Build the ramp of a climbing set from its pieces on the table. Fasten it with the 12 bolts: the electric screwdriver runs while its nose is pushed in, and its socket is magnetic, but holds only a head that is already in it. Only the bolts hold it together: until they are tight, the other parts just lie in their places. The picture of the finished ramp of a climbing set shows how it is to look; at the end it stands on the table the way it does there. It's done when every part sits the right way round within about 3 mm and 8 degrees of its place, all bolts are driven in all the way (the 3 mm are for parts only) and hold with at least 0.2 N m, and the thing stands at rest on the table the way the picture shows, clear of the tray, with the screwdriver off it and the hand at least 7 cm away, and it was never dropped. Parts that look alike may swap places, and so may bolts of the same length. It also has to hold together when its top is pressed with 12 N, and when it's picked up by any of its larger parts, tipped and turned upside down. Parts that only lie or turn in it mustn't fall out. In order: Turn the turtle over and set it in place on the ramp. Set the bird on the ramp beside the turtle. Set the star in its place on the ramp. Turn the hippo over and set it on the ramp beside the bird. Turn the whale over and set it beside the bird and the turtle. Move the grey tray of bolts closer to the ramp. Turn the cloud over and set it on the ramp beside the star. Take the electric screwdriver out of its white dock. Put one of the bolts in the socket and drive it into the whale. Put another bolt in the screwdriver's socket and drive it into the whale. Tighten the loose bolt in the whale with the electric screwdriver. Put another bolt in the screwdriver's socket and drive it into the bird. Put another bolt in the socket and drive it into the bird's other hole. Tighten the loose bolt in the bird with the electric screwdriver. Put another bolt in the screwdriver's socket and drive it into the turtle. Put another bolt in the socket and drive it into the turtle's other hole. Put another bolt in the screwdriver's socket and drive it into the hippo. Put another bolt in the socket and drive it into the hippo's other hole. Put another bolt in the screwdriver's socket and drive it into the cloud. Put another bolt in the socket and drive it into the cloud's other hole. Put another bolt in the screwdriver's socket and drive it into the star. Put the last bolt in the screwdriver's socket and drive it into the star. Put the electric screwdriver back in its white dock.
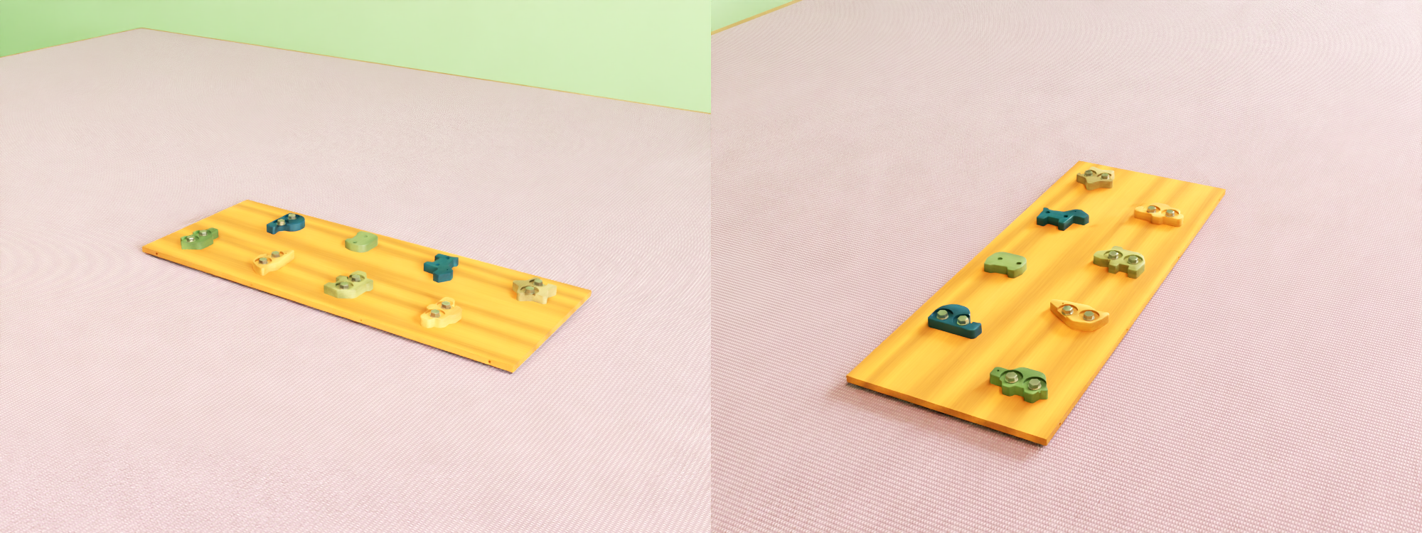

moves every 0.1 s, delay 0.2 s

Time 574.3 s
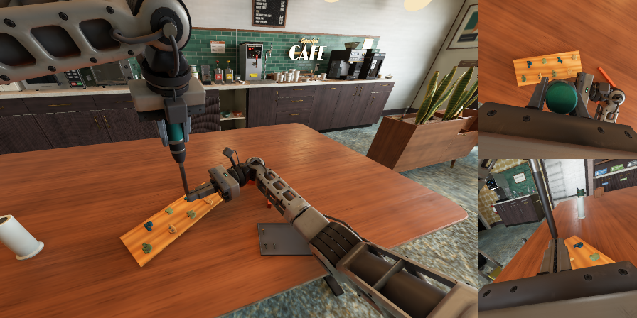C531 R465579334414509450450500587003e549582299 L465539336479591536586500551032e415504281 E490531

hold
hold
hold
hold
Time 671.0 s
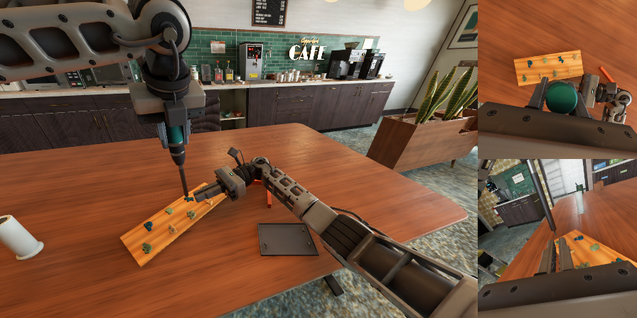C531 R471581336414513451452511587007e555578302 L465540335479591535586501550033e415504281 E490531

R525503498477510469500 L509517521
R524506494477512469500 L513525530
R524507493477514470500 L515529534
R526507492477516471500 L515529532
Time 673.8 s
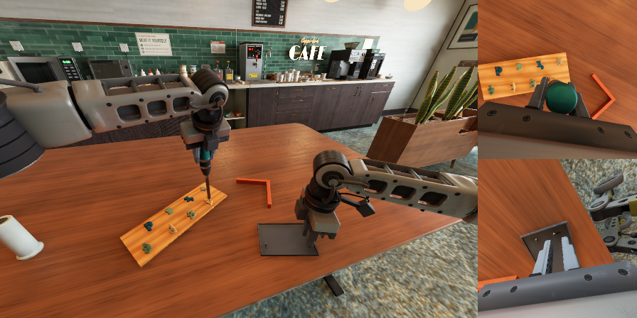C531 R545601317500600500490500401017e610548288 L474563357479591535586501550033e430516291 E490531

hold
hold
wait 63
R503502499500498500500 L499500500
R505506499500495500500 L498502500501500499500
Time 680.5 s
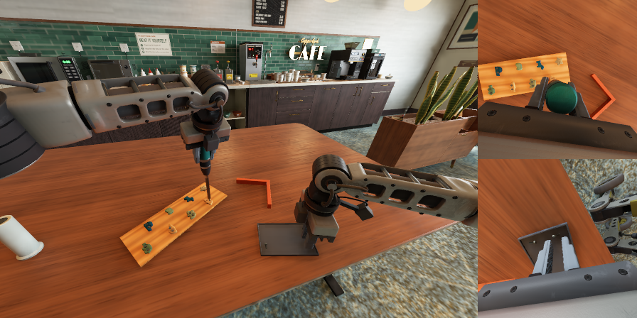C531 R544602317500600500490500400017e610548288 L474562357479591535586501550033e430516291 E490531

R505508499500495500500 L499503500
R503508499500497500500 L500503500
R501507500
R500504500
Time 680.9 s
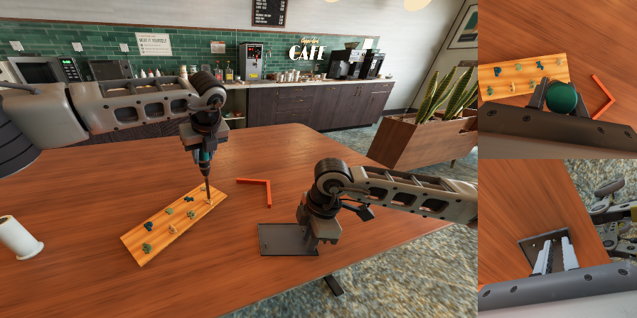C531 R546605317500600500496500400017e612549286 L474563357480591536586499550033e429517291 E490531

R500502500
R500501500500500500497
R500501500500500500508
R500501500500500500497
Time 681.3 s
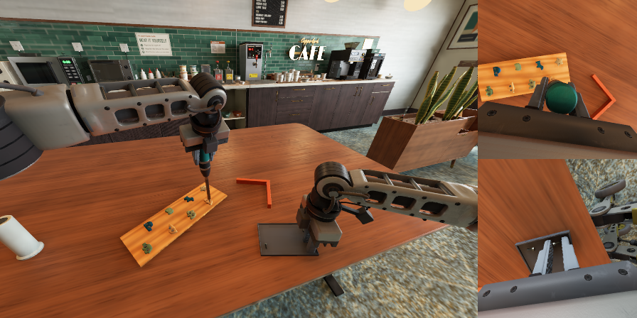C531 R546606317500600500497500400017e612549286 L474564357480591536586499550033e429517291 E490531

hold
hold
R498500501
R494499503
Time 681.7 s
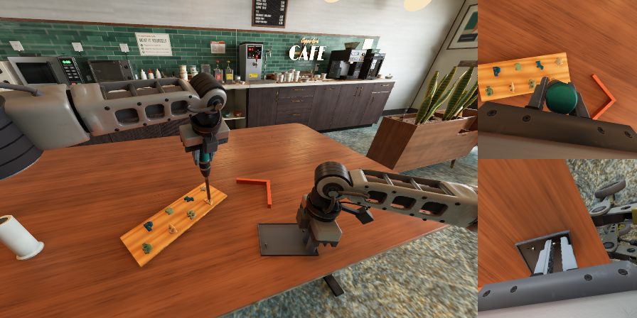C531 R546606317500600500497500400014e612549286 L474564357480591536586499550033e429517291 E490531

R493499503
R496500501500500500503
R499501501 L500499499
hold
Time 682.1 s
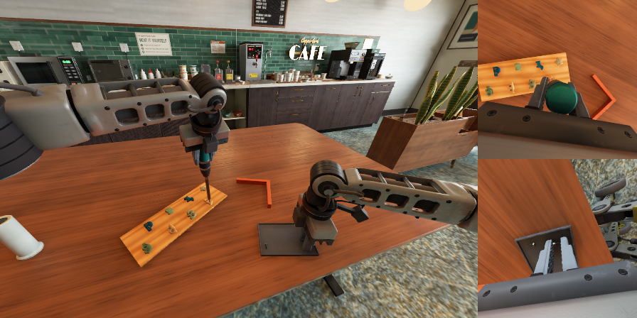C531 R544606318500600500497500400015e610550288 L474564357480591536586499550033e429517291 E490531

hold
hold
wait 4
Re497525494
hold
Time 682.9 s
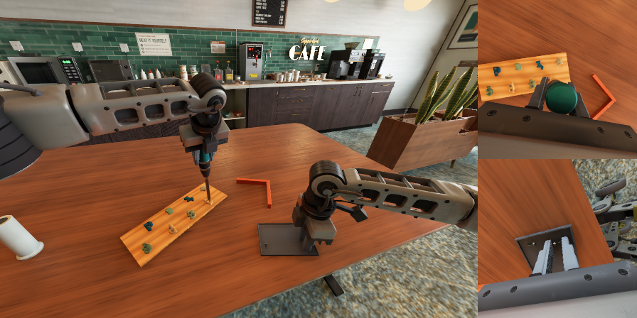C531 R544606318500600500497500400017e610550288 L474564357480591536586499550033e429517291 E490531

hold
R500500500500496500500
R500499500500490500500
R500497500500481500500
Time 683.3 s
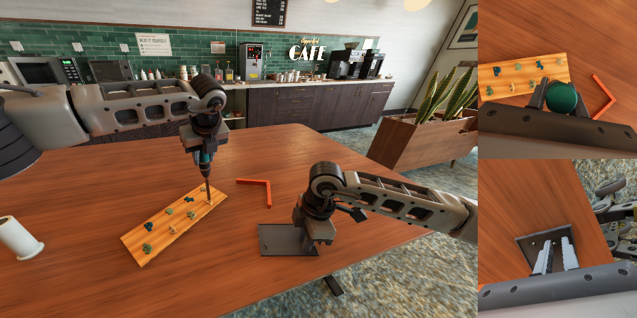C531 R544607318500600500498500400017e609557286 L474564357480591536586499550033e429517291 E490531

R500495499500472500500
R500495499500467500500
R500495500500464500500
R500495500500463500500
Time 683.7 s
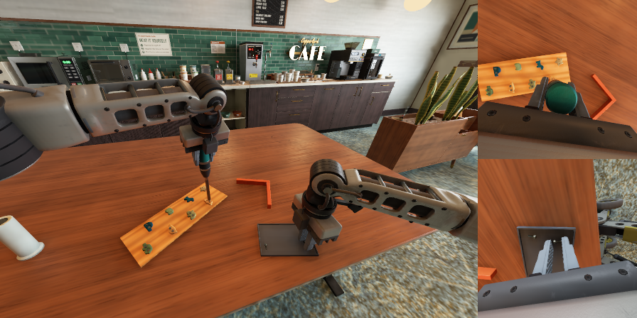C531 R544605318500600500531500405017e609556287 L474564357480591536586499550033e429517291 E490531

R501496499500464500497
R501497497501464500496
R500498496501463500500
R500499496500464500497
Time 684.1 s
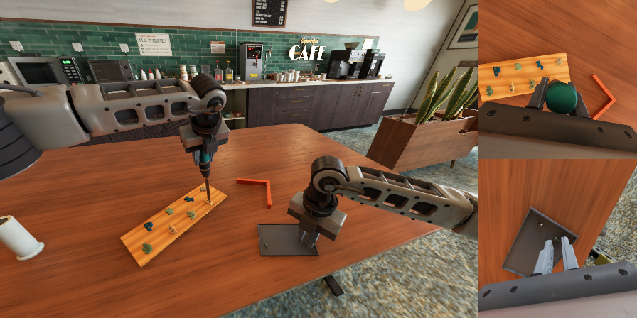C531 R544603317500600500577500436013e609554287 L474564357480591536586499550033e429517291 E490531

R500499495500465500500
R500499495500472500500
R501499497500482500500
R501500499500491500500
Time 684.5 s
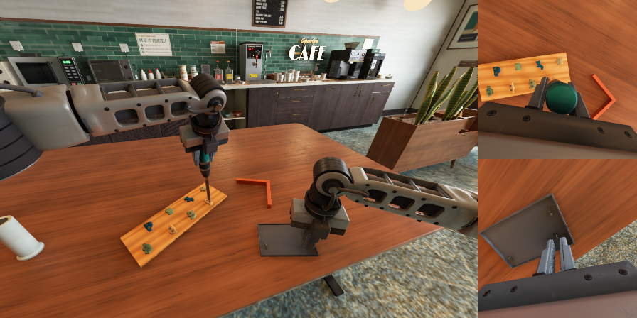C531 R544603315500600501599500484010e610553286 L474564357480591536586499550033e429517291 E490531

R500500500500497500500
R500500500500499500503
R500500500500500500503
R500500500500501500497
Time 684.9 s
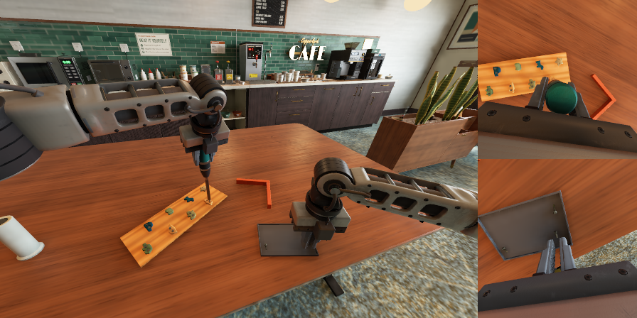C531 R544603315500600501600500497010e611553286 L474564357480591536586499550033e429517291 E490531

hold
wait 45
R500500499500499500500
R501503500499497500500
R501507502499494500500
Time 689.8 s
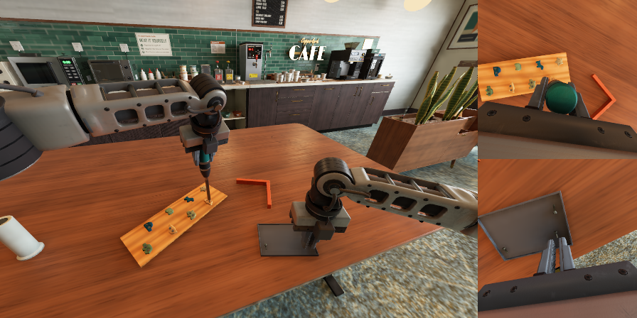C531 R544603315500600501600500496009e611553286 L474564357480591536586499550033e429517291 E490531

R501509502
R500508501500498500500
R500505500
R500503500
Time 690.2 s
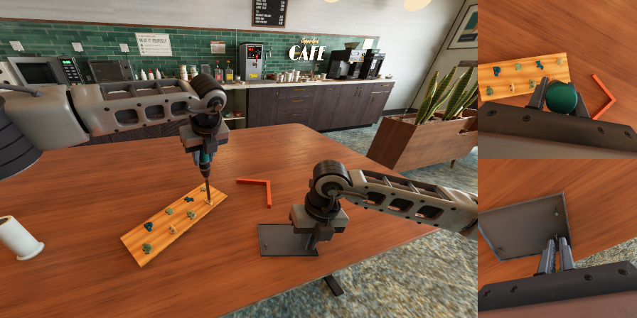C531 R545605315500600499600500502009e610554286 L474564357480591536586499550033e429517291 E490531

R500502500
R500501500500500500497
hold
hold
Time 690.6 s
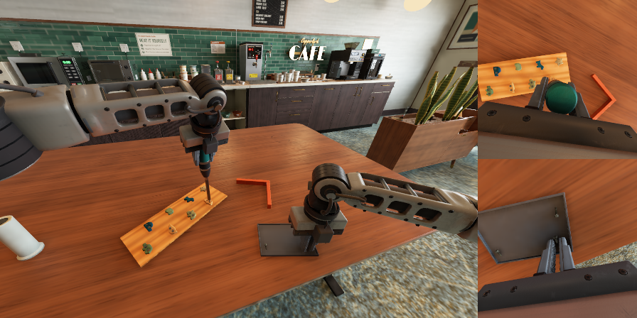C531 R545607316500600500600500503009e610554286 L474564357480591536586499550033e429517291 E490531

hold
hold
hold
hold
hold
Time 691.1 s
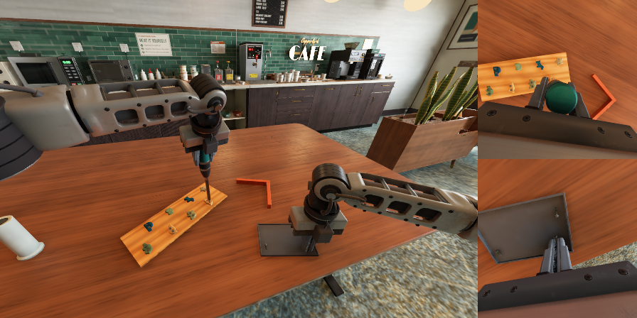C531 R545607315500600500600500503003e610554286 L474564357480591536586499550033e429517291 E490531

hold
hold
hold
Re499510498
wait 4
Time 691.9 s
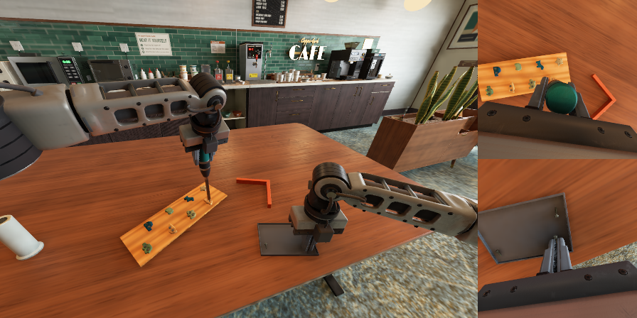C531 R545606315500600500600500503003e610556285 L474564357480591536586499550033e429517291 E490531

hold
R500495499
R498488500
R485483504504495504500
R469483507507489508500
R458488510509487509500
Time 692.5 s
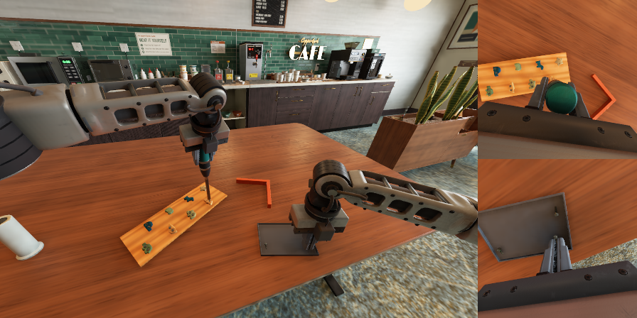C531 R544604315500600500600500503003e610556286 L474564357480591536586499550033e429517291 E490531

R451494512510487509500
R448498511510487508500
R447498511510487508500
R447498511511487507500
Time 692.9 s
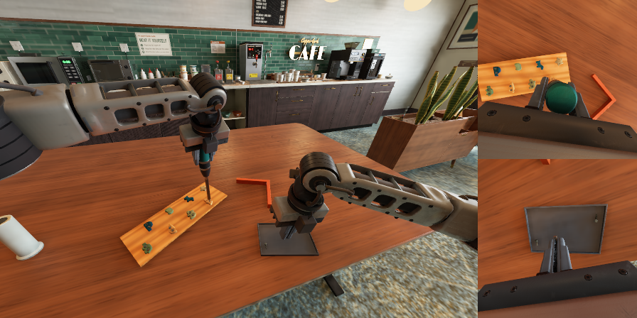C531 R527599320486598511597511522003e602558293 L474564357480591536586499550033e429517291 E490531

R448499512512487507500
R448499513512487507500
R448500514513488507500
R447499512513488506500
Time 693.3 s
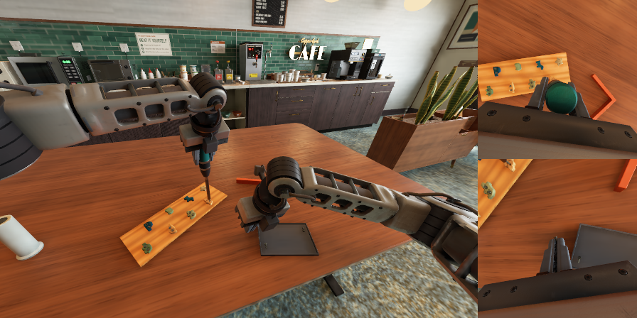C531 R504598325473593523589516543003e588564301 L474564357480591536586499550033e429517291 E490531

R446498511513488506500
R447497511514489506500
R449497511515490505500
R453497511515490504500e470499505
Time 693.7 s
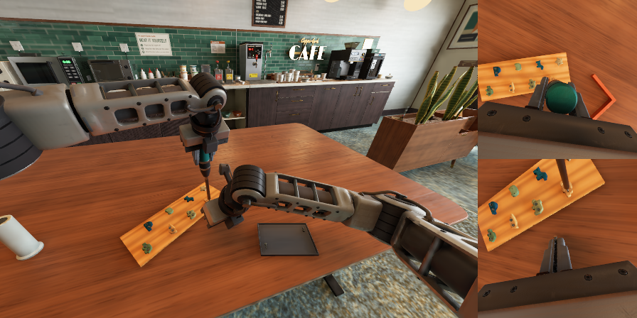C531 R480597330459585533578513562003e572567306 L474564357480591536586499550033e429517291 E490531

R457498511514490504500
R469505509510493503500
R482514505505497502500
R493515502
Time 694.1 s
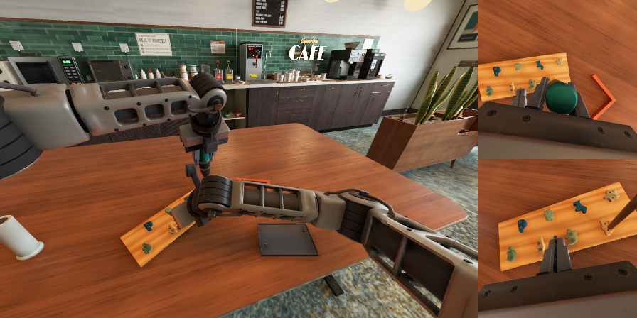C531 R458596335448574543566503575003e558567308 L474564357480591536586499550033e429517291 E490531

R498512501
R501510501
R501509500
R501508499
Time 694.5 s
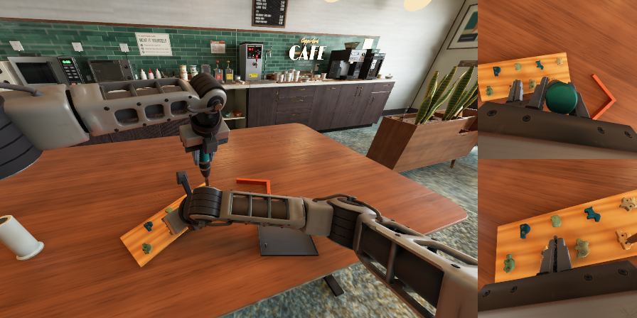C531 R453602336446571545564500577003e555570306 L474564357480591536586499550033e429517291 E490531

R502509499
hold
hold
hold
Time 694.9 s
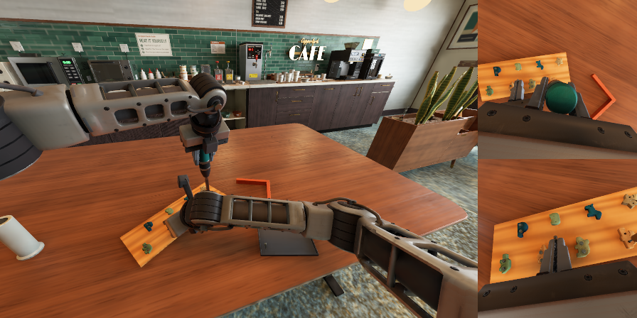C531 R453604337445569546564500577003e556572306 L474564357480591536586499550032e429517291 E490531

hold
R502510499499500498500
hold
hold
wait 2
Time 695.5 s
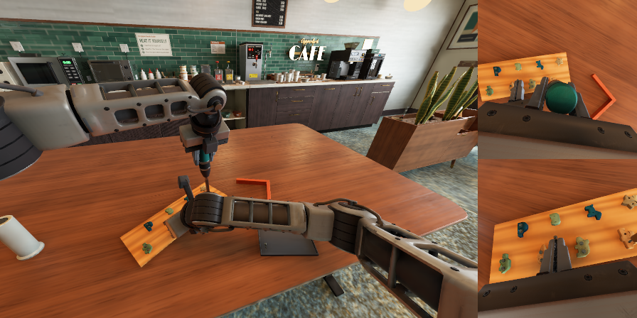C531 R453604337444569546564500577003e556572306 L474564357480591536586499550032e429517291 E490531

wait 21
L501500501
L502500501499500501500
hold
hold
L499500501
L499501501
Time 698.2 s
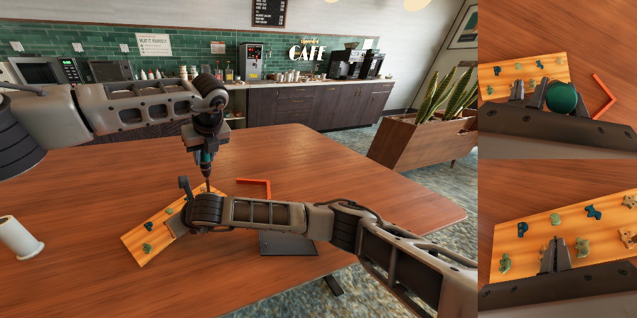C531 R453604337444569546564500577003e556572306 L474564357479591535586501550032e430517292 E490531

L500502501
L500503500
L500502500
hold
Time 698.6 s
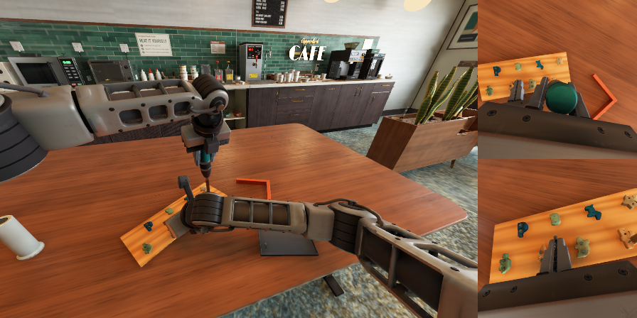C531 R453604337444569546564500577003e556572306 L474565357479591535586501550032e430517292 E490531

L500500501
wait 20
L500501500
L500503500
L500505500
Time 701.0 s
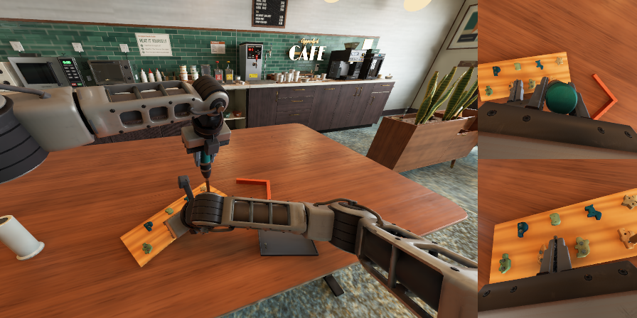C531 R453604337444569546564500577003e556572306 L474565357479591535586501550032e430518292 E490531

L500505501
L500506501
L500507501
hold
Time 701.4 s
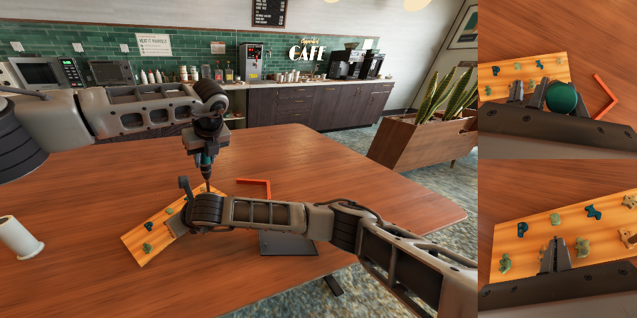C531 R453604337444569546564500577003e556572306 L474566357479591535586501550032e430518292 E490531

L500506501
hold
L500507501
hold
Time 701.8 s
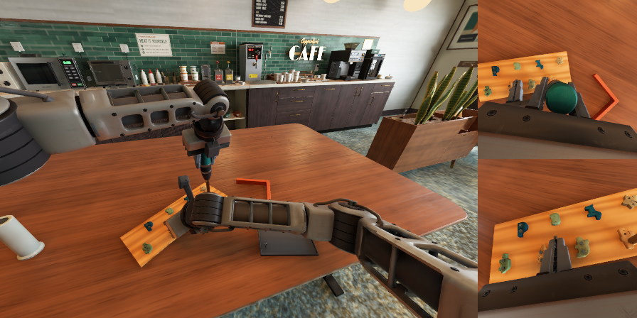C531 R453604337444569547564500577003e556572306 L474567357479591535586501551032e430519292 E490531

hold
L500507501
hold
L500507501
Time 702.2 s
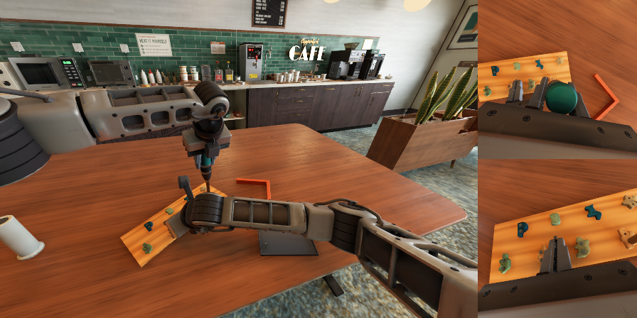C531 R453604337444569547564500577003e556572306 L474567357479591535586501551032e430519292 E490531

L500508501
hold
hold
L499509501
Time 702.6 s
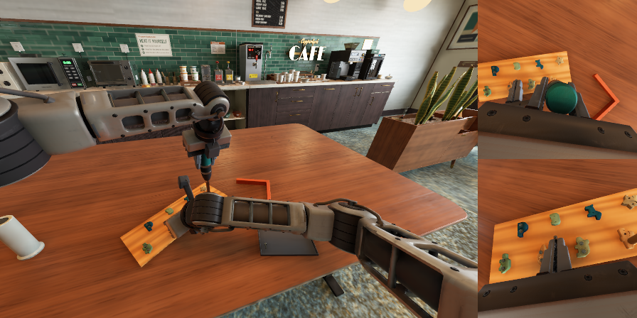C531 R453604337444569547564500577003e556572306 L474567357479591535586501551032e430519292 E490531

hold
hold
L500509501
hold
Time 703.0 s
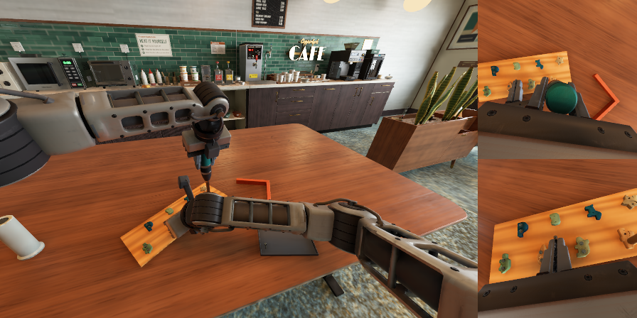C531 R453604337444569547564500577003e556572306 L474568357479591536586500551032e430519292 E490531

hold
hold
hold
hold
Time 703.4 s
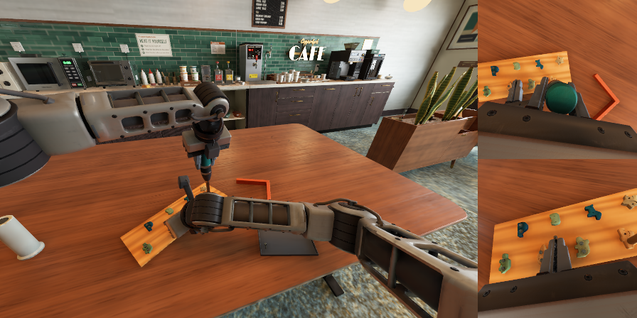C531 R453604337444569547564500577003e556572306 L474568357479591536586500551032e430519292 E490531

hold
hold
hold
hold
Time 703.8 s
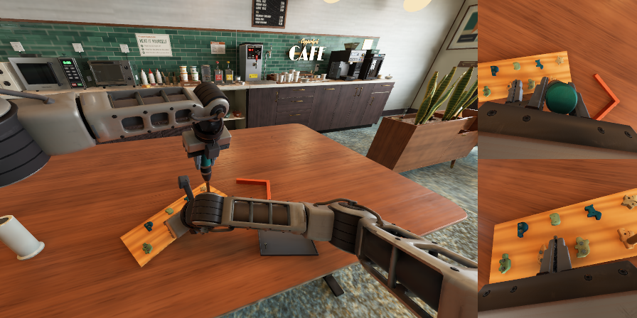C531 R453604337444569547564500577003e556572306 L474568357479591536586500551032e430519292 E490531

hold
hold
hold
hold
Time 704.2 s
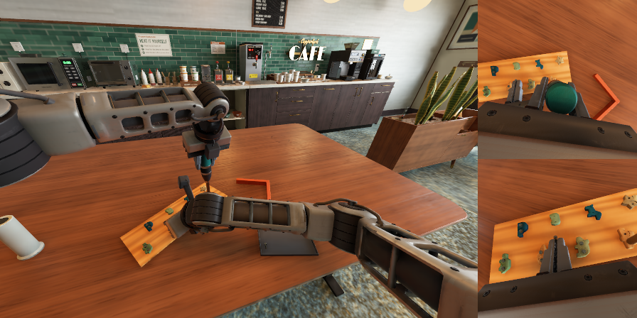C531 R453604337444569547564500577003e556572306 L474568357479591536586500551032e430519292 E490531

hold
hold
hold
hold
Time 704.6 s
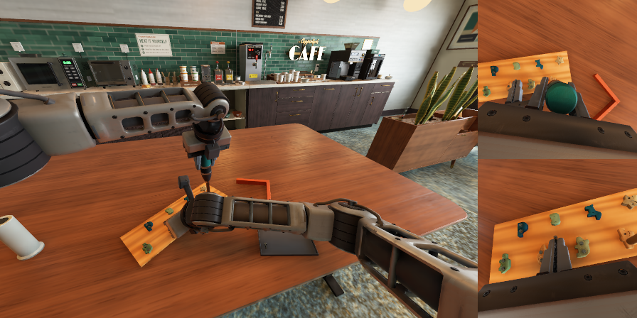C531 R453604337444569547564500577003e556572306 L474568357479591536586500551032e430519292 E490531

hold
hold
hold
hold
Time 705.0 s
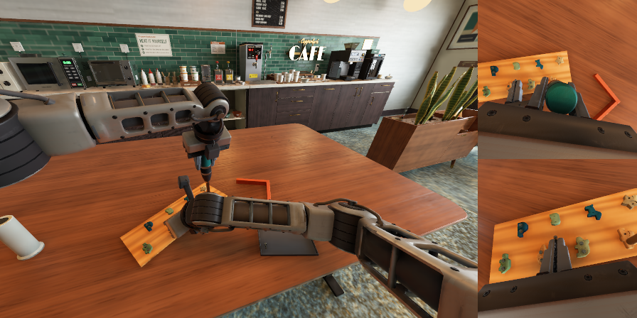C531 R453604337444569547564500577003e556572306 L474568357479591535586500551032e430519292 E490531

hold
hold
hold
hold
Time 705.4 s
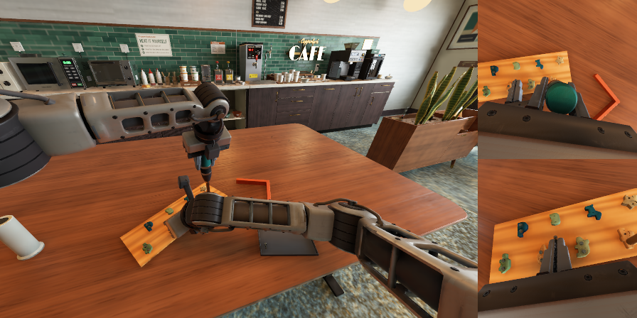C531 R453604337444569547564500577003e556572306 L474568357479591535586500551032e430519292 E490531

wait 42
L500505501
L500501501
L500497501
L500495501
R502509499 L500492501
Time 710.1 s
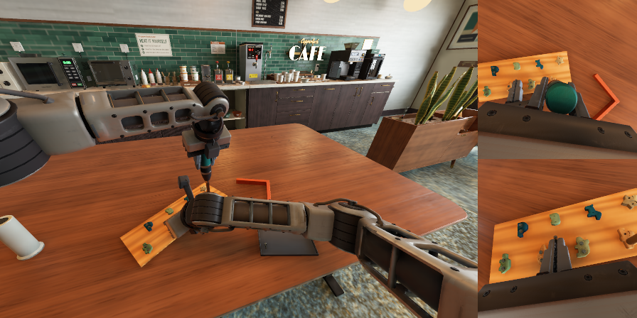C531 R453604337444569546564500577003e556572306 L474567357479591535586500551032e430519292 E490531

R502508499 L500488501
R502505499 L500484501
R501499499 L500478501
R501492499498499499500 L500468501
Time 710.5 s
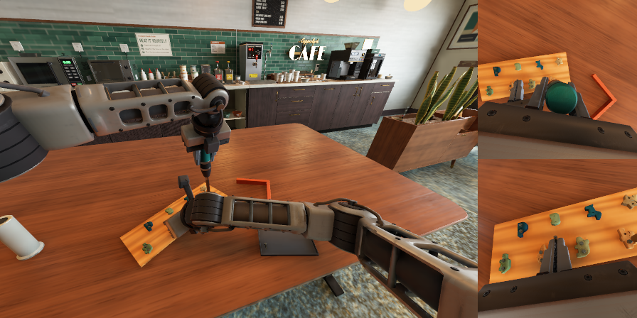C531 R454604336444569546564500577003e556572306 L474564357479591535586500550032e430517292 E490531

R500484499499496501500 L499460499
R500481496499492503500 L497459495
R502480488498486505500 L495465489
R506482480498482507500 L493474482
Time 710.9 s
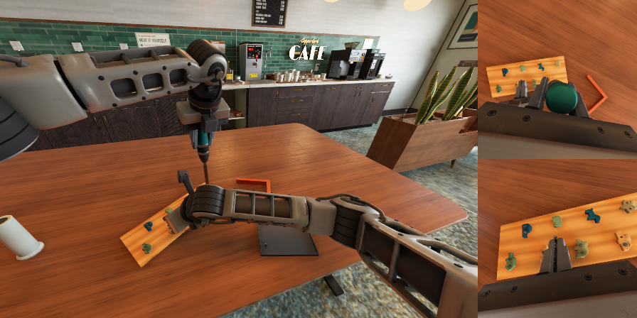C531 R454599336442570543560501580003e556570307 L474549357479591535586500550033e432511290 E490531

R508488475498481508500 L490485476
R509493472499482509500e529497495 L488494471
R510495471499482509500 L487499470
R512496472499482509500 L488499472
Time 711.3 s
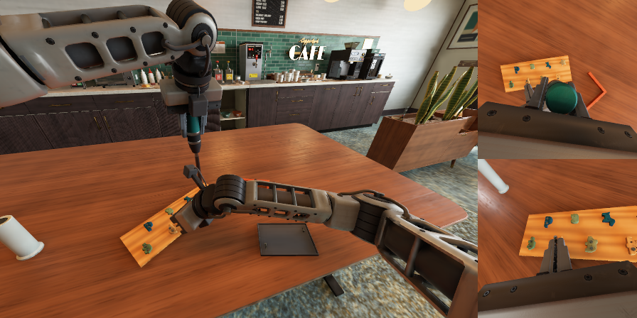C531 R456592327426563523537509592003e567567307 L470539348479591536586500550032e427505286 E490531

R516495477499482510500 L490499478
R519493485499482511500 L493500486
R521493498500483510500 L496500494
R519493509500485510500
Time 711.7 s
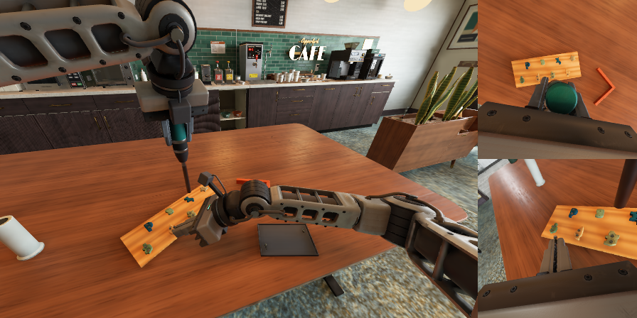C531 R463590315414552501509513599003e579566304 L465539337479591536586500550032e417504282 E490531

R513492517500485511500
R508492521501484513500 L501500500
R504493524501484514500
R503494525501484513500
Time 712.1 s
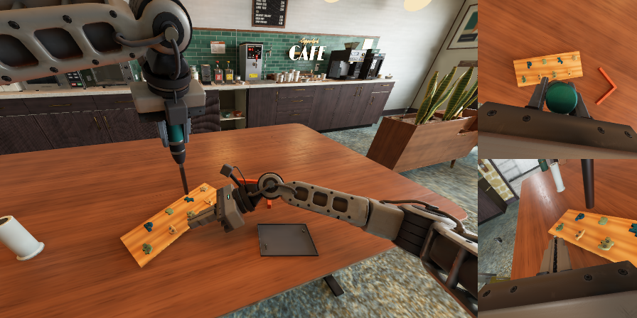C531 R470587319410540483487513598003e585568300 L464539336479591535586500550032e415504281 E490531

R503493525501485513500
R501493525500487513500
R497496522500489512500
R492498514501491510500
